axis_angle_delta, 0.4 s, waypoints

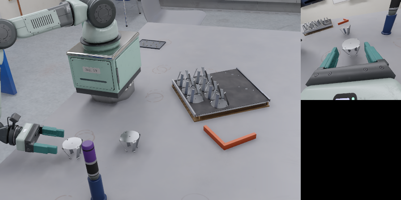R 18 -445 66, 93 30 -21, 30 -95 0, 78. Camera 714 -1230 812, -34 78 -52, 93 36 -7

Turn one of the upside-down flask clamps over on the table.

position: 3.6 1.3 -0.8
